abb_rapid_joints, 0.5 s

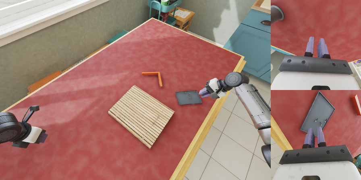R joints 44 49 -37 72 85 -83 46, 582 -403 84, 11 46 -88, 60 68 43, 12. L joints 64 89 -83 129 77 -76 33, 330 420 129, 0 0 -100, -15 -99 0, 16. Torso joints 385. Base. Head 0 58. Camera 229 0 681, 54 0 -84, 0 -100 0
T_ROB_R: MoveAbsJ [43.7,49.1,-37.4,72.1,85.2,-82.9,46.1], vmax, fine, tool0;
T_ROB_R: g_MoveTo 12.2;
T_ROB_L: MoveAbsJ [63.9,88.7,-83.0,129.3,77.0,-75.8,33.3], vmax, fine, tool0;
T_ROB_L: g_MoveTo 15.8;
Set_torso [385.5];
Set_base [0.0,0.0,0.0];
Set_head [-0.3,57.6];

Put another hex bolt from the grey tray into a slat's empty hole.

T_ROB_R: MoveAbsJ [36.9,45.6,-27.2,59.5,102.8,-80.9,75.1], vmax, fine, tool0;
Set_base [0.1,0.1,0.0];
Set_head [-0.4,57.6];
